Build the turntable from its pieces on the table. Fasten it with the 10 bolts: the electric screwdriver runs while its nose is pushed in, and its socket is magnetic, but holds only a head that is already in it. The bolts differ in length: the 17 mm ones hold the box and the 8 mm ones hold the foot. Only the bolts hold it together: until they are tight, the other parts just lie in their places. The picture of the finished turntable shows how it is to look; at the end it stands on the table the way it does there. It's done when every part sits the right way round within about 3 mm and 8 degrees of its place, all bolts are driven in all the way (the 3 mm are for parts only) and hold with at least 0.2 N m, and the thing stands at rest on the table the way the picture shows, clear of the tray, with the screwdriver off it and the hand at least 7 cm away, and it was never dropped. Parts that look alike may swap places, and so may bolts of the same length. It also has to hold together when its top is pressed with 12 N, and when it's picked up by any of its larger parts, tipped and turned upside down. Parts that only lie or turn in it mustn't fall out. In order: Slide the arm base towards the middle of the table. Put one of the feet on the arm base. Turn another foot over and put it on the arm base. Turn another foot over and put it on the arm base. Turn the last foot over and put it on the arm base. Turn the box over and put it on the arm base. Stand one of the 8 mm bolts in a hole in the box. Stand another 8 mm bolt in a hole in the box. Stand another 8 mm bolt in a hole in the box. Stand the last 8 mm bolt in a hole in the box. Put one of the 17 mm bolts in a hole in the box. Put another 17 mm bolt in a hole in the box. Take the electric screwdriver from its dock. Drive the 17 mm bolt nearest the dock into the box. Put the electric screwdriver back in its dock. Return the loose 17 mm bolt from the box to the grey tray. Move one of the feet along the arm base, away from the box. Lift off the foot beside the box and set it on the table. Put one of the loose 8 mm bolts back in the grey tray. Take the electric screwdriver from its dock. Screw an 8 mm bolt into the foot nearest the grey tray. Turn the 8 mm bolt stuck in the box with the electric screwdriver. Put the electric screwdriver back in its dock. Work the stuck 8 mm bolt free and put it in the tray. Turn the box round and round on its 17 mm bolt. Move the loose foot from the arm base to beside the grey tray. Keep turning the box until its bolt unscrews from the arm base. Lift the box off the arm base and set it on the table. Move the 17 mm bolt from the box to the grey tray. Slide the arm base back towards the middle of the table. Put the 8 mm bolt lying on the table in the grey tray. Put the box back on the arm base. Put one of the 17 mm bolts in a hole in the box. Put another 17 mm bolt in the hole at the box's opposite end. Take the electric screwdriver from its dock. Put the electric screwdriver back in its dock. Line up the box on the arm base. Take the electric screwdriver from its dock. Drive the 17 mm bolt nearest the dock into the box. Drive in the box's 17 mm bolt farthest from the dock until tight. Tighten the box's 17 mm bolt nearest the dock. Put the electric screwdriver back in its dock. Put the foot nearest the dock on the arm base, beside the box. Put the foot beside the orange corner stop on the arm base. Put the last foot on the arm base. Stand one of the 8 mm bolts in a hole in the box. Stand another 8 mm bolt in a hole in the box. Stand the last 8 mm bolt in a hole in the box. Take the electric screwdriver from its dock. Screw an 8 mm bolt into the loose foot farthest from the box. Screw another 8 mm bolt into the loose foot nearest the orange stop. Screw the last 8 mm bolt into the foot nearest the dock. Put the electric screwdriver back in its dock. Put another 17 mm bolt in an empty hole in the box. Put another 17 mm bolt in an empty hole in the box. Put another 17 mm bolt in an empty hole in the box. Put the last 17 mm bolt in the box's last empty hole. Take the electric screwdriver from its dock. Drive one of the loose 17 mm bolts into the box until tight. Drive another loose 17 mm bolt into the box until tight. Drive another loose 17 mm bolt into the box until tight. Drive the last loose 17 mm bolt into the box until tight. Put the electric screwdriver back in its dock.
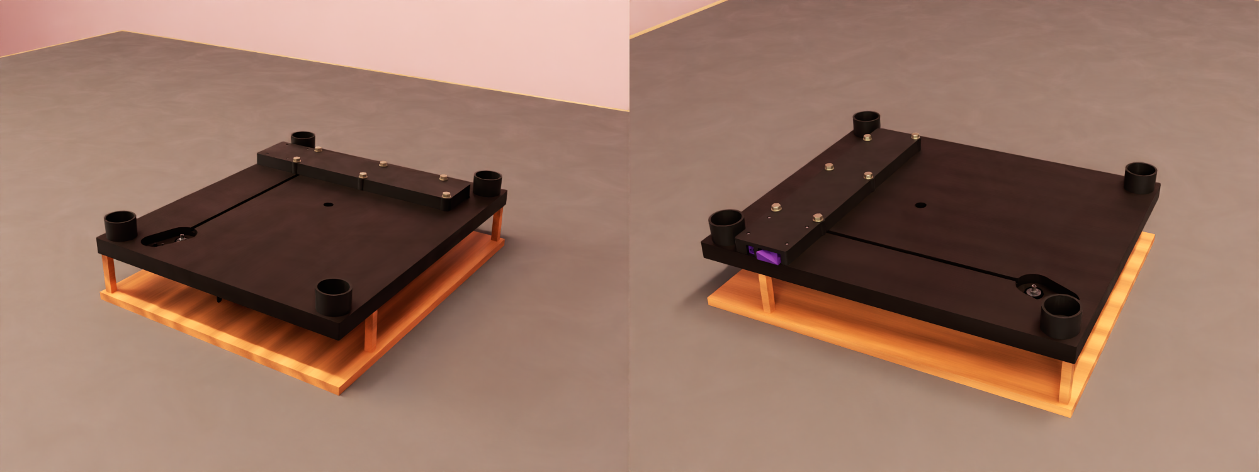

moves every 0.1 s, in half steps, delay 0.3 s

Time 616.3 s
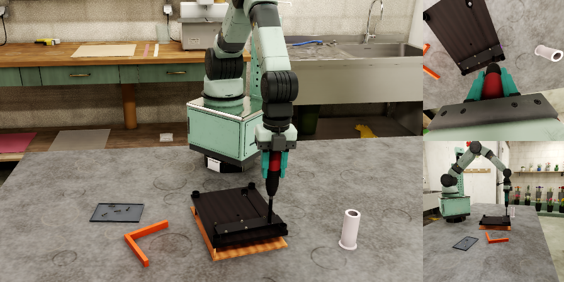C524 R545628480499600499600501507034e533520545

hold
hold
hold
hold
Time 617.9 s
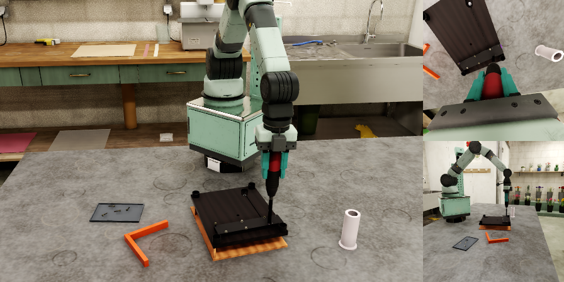C524 R545628480499600499600501507034e529520544

hold
R500500500
R502496499
R502498499500498500500
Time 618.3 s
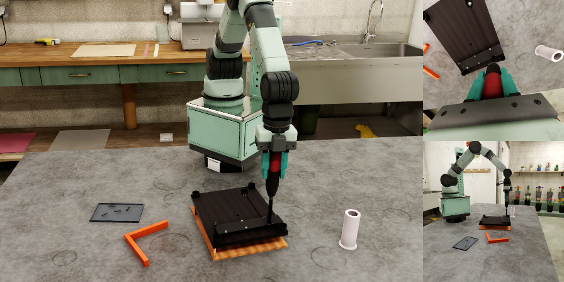C524 R545628480499600499600501507034e529520544

R502496499500494500500
R500488500
R500476500
R500476500
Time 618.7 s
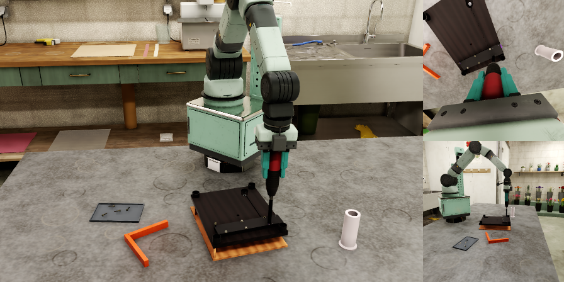C524 R545628480499600499600501508034e529520544

hold
hold
hold
hold
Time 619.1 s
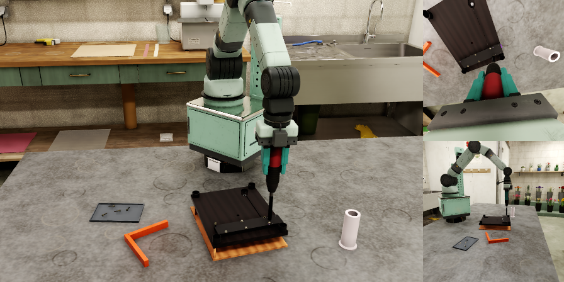C524 R545625480499600499600501509034e528519545

hold
hold
hold
hold
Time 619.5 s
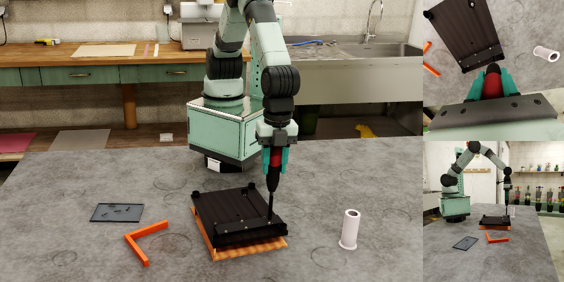C524 R545625480499600499600501509034e528519545

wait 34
R500496500
R500490500
R495484498
R476480498
R452480497
R424486495502502499500
R404494492
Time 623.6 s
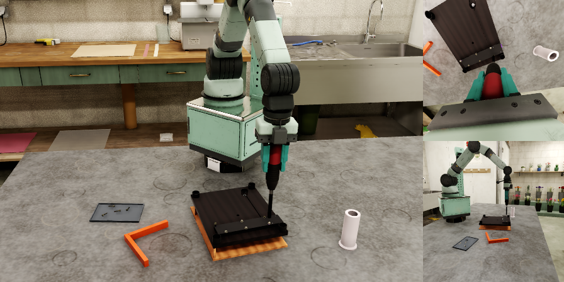C524 R543623480499600499600501509034e527518546

R394500491503502501500
R398502491501502502500
R411504493500502500500
R424508495500502500500
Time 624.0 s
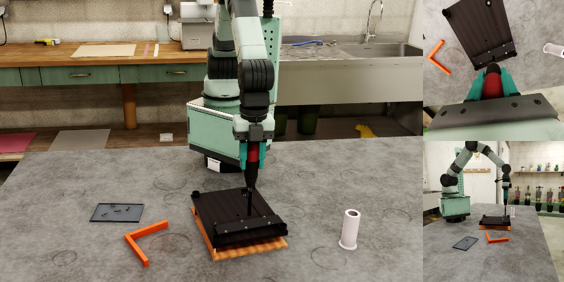C524 R522621478499600500600500508034e518517546

R450516496
R476520498
R490514499
hold
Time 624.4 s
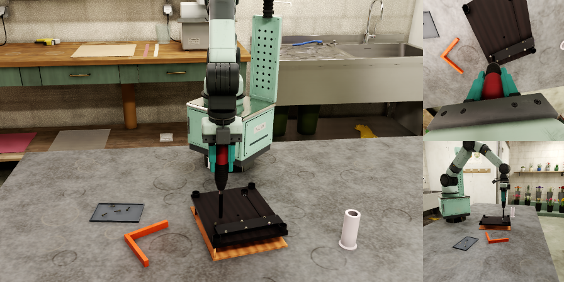C524 R509624477500600501600500507034e511519545

hold
hold
hold
hold
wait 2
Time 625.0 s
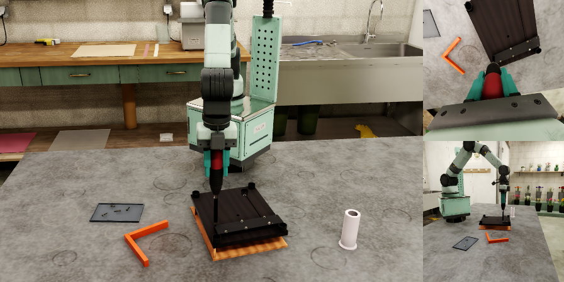C524 R508625477500600500600500507034e510519544

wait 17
R499498498
R499502498
R499504498
R500506500
R500504500
R500504500
hold
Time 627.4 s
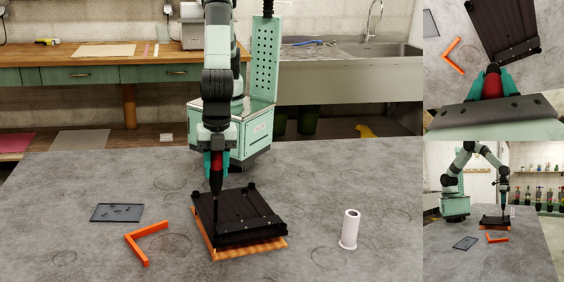C524 R508626477500600500600500507034e510520543

hold
R500502500
hold
hold
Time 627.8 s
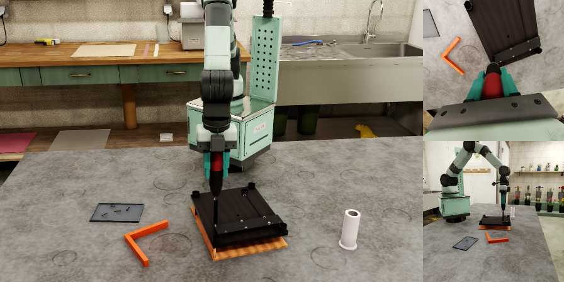C524 R508626477500600501600500507034e510520543

hold
hold
hold
hold
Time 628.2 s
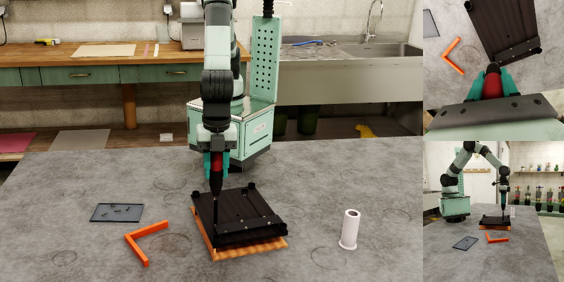C524 R508626477500600501600500507034e510520543

hold
hold
hold
hold
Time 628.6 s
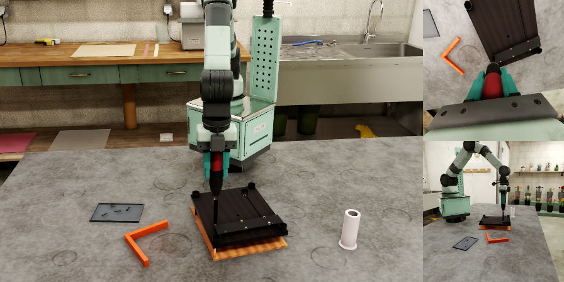C524 R508626477500600501600500507034e510520543

R500506500
R500510500
R502514503
R509510504503500496500
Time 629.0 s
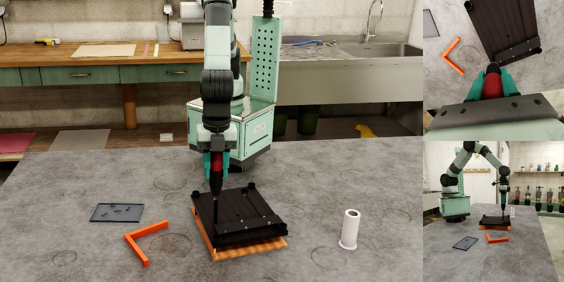C524 R508626476500600500600500507034e510520543

R497496499
R502492499
hold
R500496500
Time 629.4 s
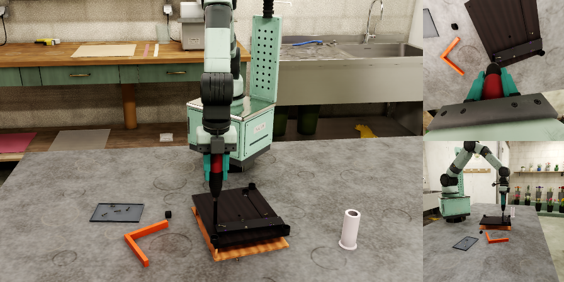C524 R508628477500600501600500507034e510521542

hold
hold
hold
hold
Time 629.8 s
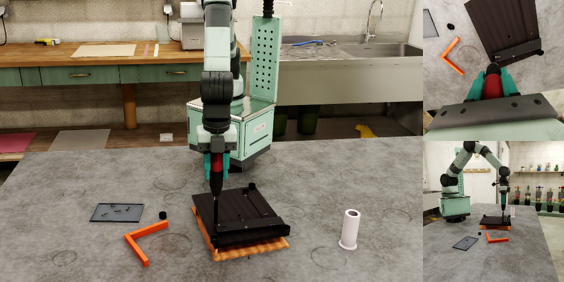C524 R508627477500600501600500507034e510520543

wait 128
R500496500
R500492500
R499486498
R499482498
R500480500
R501476502
R507470501500498500500
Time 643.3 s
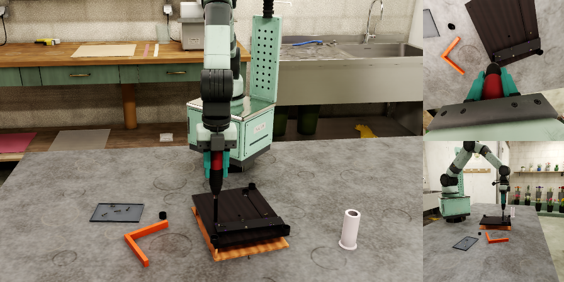C524 R508625476500600501600500507034e510520543

R521464500500494500500
R547464501500486500500
R576474501500476500500
R598482500500468500500
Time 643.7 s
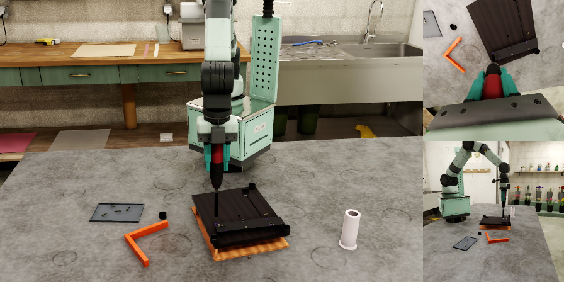C524 R510619477500600501600500508034e511517546

R606488497500462500500
R602490498500458500500
R603492499502454499500
R606488500500450500500
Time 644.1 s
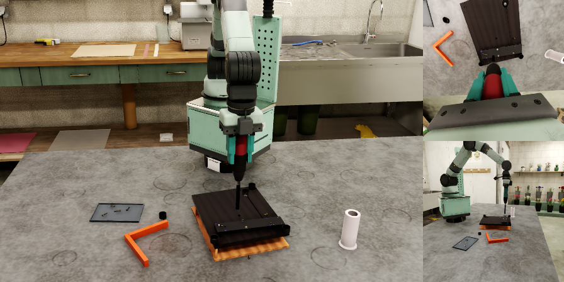C524 R528615476499600500596500529034e517516547

R606488500500450500500
R601488500500450500500
R604490501502450499500
R606490500500450500500
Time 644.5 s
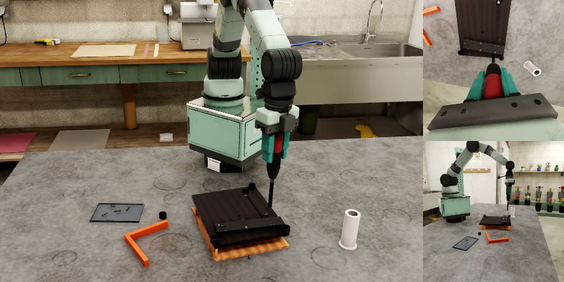C524 R549613476499600501580500560034e525519545

R600488499500452500500
R601488500500454500500
R602490502499458498500
R604492501499464498500
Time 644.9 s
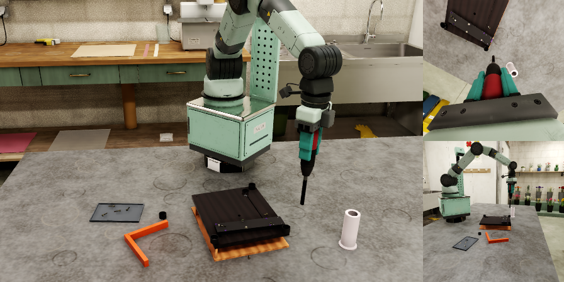C524 R573611477499600501550500586034e533523542

R592492501500470500500
R579500502500478500500
R550514499500486500500
R527518499
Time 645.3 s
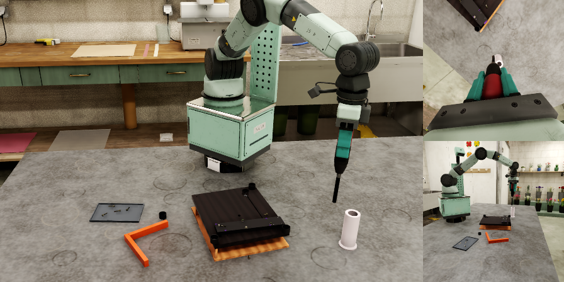C524 R591610477499600501530499596034e543531539

hold
R503500501
R500498500500498500500
R500498500
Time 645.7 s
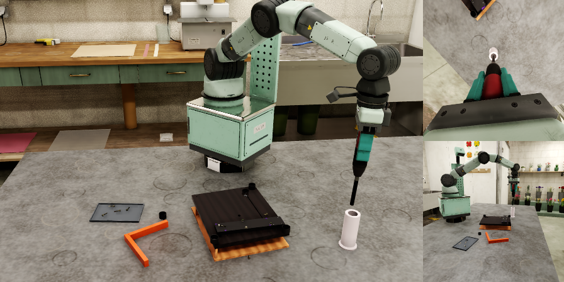C524 R599613477499600501523499597034e548536538

hold
hold
hold
hold
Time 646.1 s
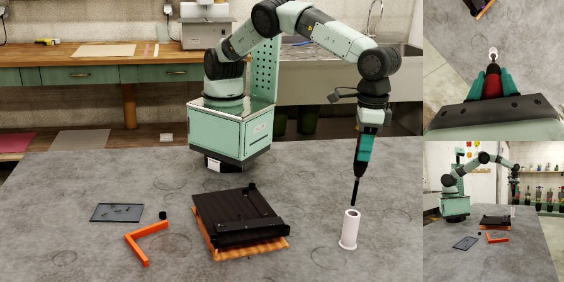C524 R598613477499600501523499597034e548536537

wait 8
R502522499500502500500
R503558498
R503582498
R503580498
R502572499
R503568501
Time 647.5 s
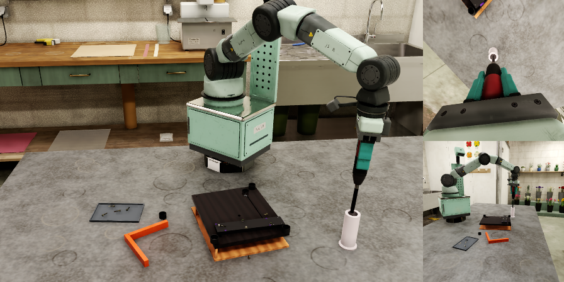C524 R599625476499600501524499597034e549540535

R502558499
R500548500
R500532500
R500518500
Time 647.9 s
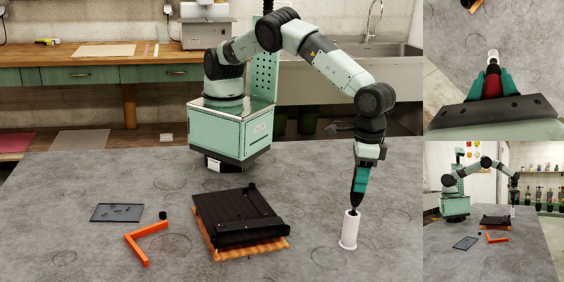C524 R600637476499600501523499597034e551546533

hold
hold
R502498499
hold
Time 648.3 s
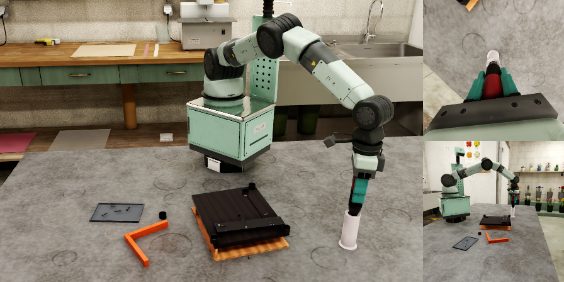C524 R599642476498600501524499597034e552549532

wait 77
R502498499499500498522
R502500499
hold
hold
hold
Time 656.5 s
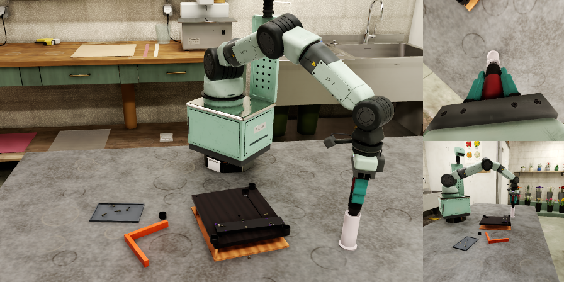C524 R600642476499600501524499597055e552549532

R500494500
R498482501
R497458499
R499434498
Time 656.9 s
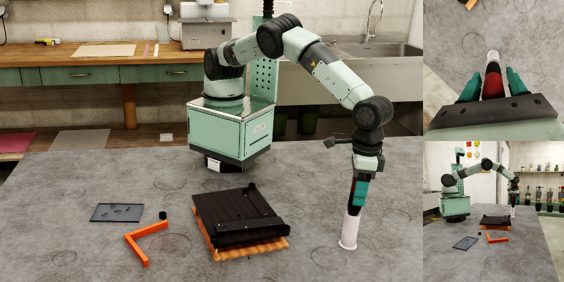C524 R600642476499600501524499597056e552548532

R502414499
R503406501
R500422500
R500454500
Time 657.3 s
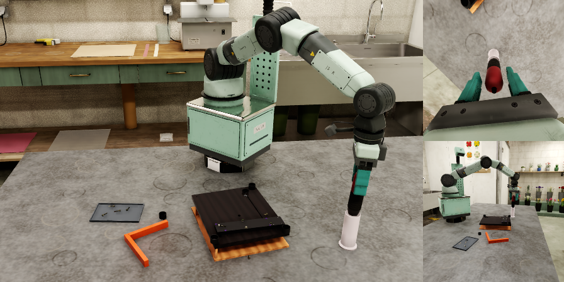C524 R599630476499600501524499597056e550543534

R489472501502506499500
R470480503503516496468
R443496505506536490500
R423520506510554485500
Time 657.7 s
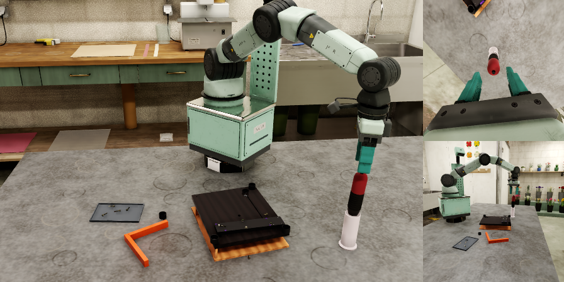C524 R598617476500600501526499596056e549538536

R417536508514566483500
R419540507515572482500
R426538507518574483500
R434534505520572482500
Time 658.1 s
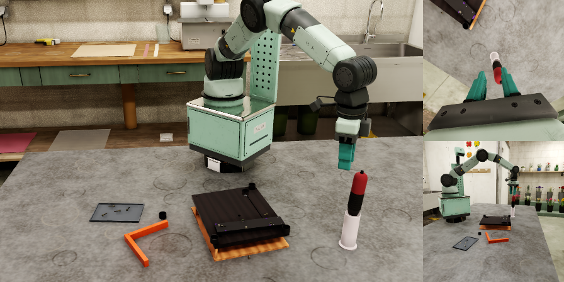C524 R585620478509599505555490583024e537531537

R436532504521572481500
R438530505522570483500
R442528503525570484500
R441530501527570483500
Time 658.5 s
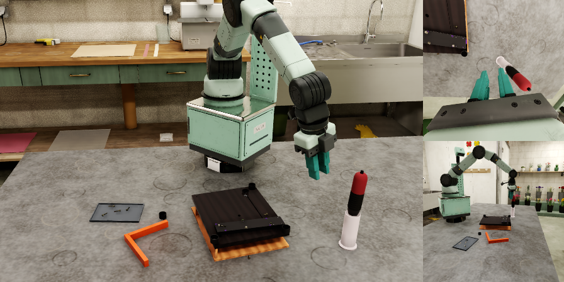C524 R569629479528595510589470535024e524529536

R443528500529570482500
R446526498530566483500
R442528496533568481500
R442528496535566480500e447522491
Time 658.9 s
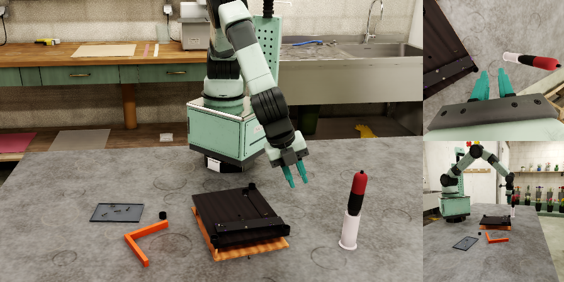C524 R559634479542590510590458489024e513530534

R440526495535564480500
R437526494537562479500
R434530496538562478500
R430530494540562477500
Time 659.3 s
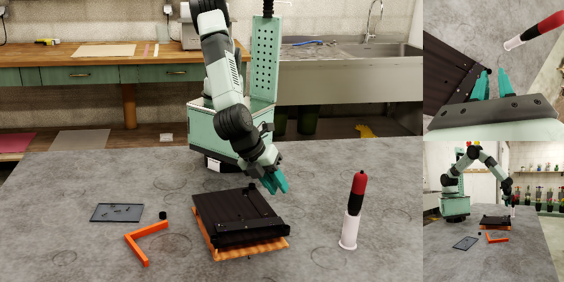C524 R547639478558581507567457440024e501535532

R424532495542560476500
R416534494541556475500
R411538493541554475500
R415538492537546477500
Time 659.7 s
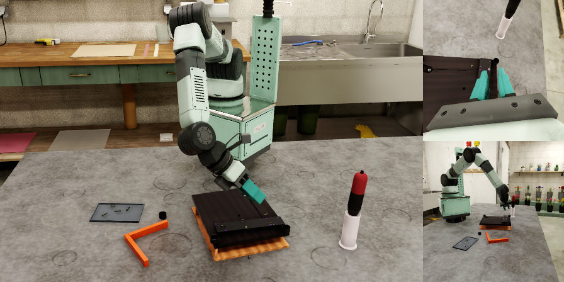C524 R533645477571570500527472408024e488543531

R434540493529532482500
R457540497516520488500
R478530498509510495500
R490514499503504498500
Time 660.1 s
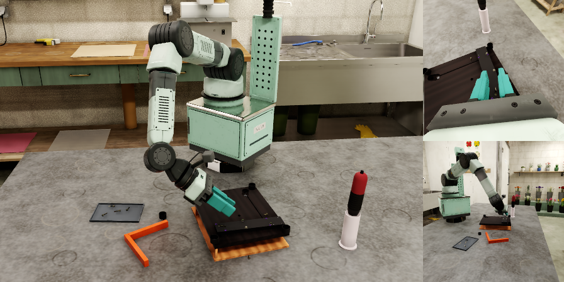C524 R516653475581559492493496400024e476555531

hold
hold
hold
hold
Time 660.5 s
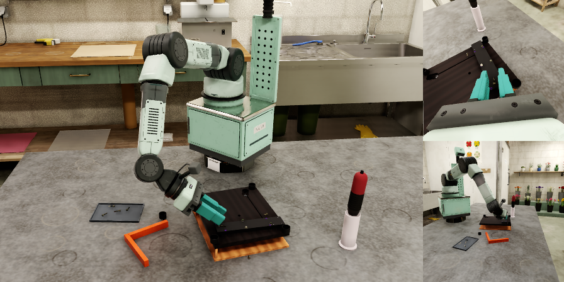C524 R513657475582557491488501401024e474559530

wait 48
R501504502500502500490
R500514504500506500500
R499522507500506500500
R500522504500504500500
R500518500
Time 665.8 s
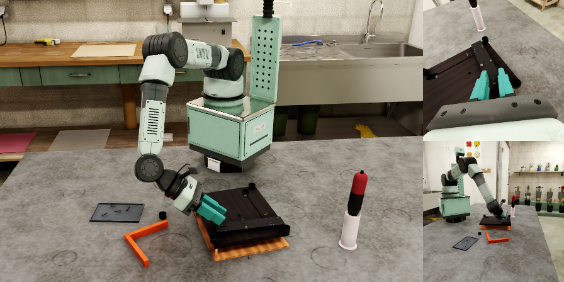C524 R513657475582557490487501401018e473559531

R499512498
hold
R500502500
R500502500500500500486
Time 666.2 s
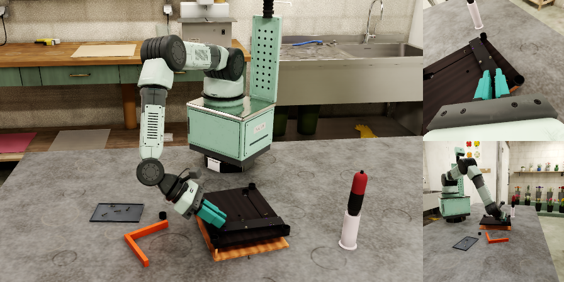C524 R513662476581557488484501401014e472562530

hold
hold
hold
hold
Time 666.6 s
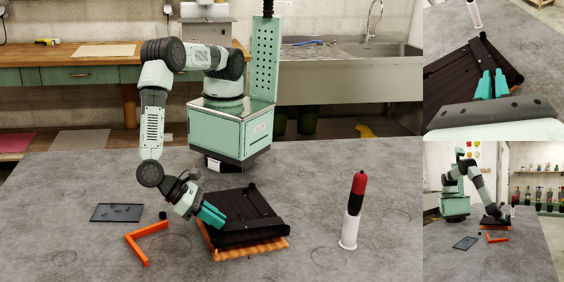C524 R513662476582556487484500401007e472562530

hold
hold
hold
hold
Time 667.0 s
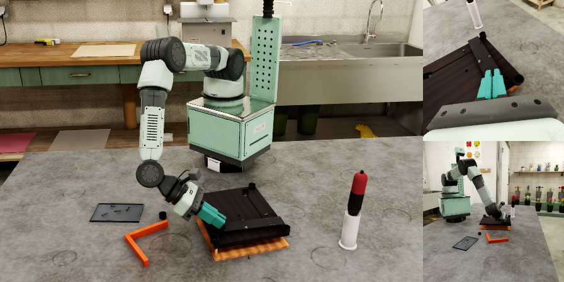C524 R513662476582556487484500401006e472562530

hold
hold
hold
hold
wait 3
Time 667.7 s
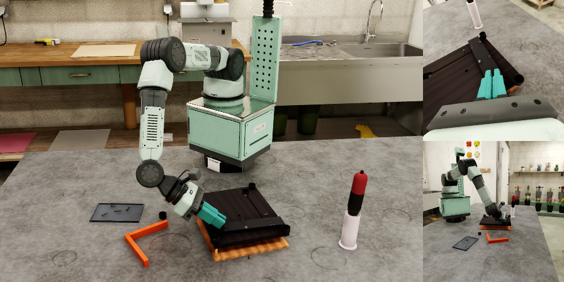C524 R513662476582556487484500401006e472562530

hold
hold
hold
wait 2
R498500501
